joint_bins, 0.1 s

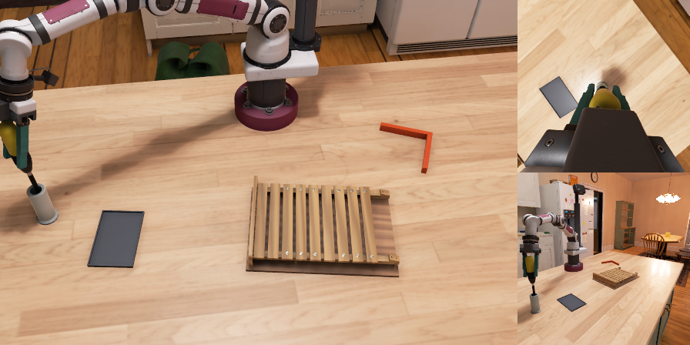R joints 63 56 40 -15 76 -40, 305 -549 202, 23 -25 -94, -72 -69 0, 34. Camera 1131 -171 995, -67 9 -74, 13 99 0

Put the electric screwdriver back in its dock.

128 129 136 133 116 130 0
